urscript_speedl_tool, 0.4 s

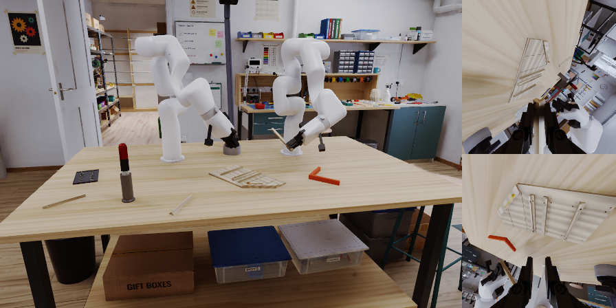R 4 318 1202, 56 81 19, -67 30 68, 18. L 271 337 1239, -81 52 -28, -19 -67 -71, 16. Camera 1245, 0 30 96, 100 0 0

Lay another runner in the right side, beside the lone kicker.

speedl(in_tool([0.008, -0.030, -0.038, 0.05, -0.25, 1.24]), a=5) # right
rq_move(203) # right
speedl(in_tool([-0.025, 0.145, 0.168, -0.36, -0.17, 0.76]), a=5) # left
rq_move(216) # left
